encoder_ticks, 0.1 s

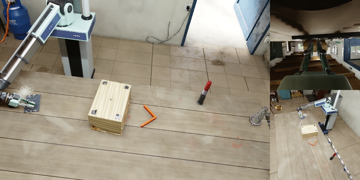R joints 21 68 149 149 53 -102 57, 682 -52 31, -10 88 -47, -99 -12 0, 12. Torso joints 695. Base. Camera 1567 637 1339, -66 -1 -75, -10 99 8
2288,2819,149,149,2651,891,2694,12,695,0,0,2048

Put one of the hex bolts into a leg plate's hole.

2287,2817,151,151,2644,891,2692,12,695,0,0,2048
